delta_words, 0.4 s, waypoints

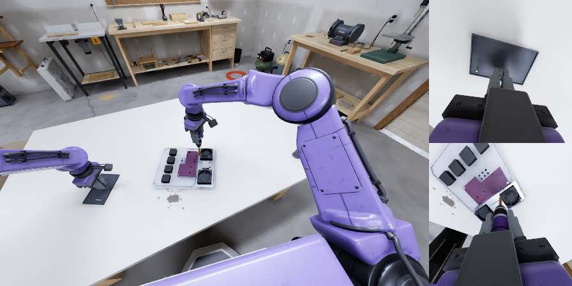R -74 472 441, 0 100 0, 44 0 90, 32. L -518 619 284, -8 100 0, -2 0 100, 9. Base. Camera 659, 0 75 66, 100 0 0

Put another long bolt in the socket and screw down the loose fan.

R down 11 close 32 L right 0 open 1
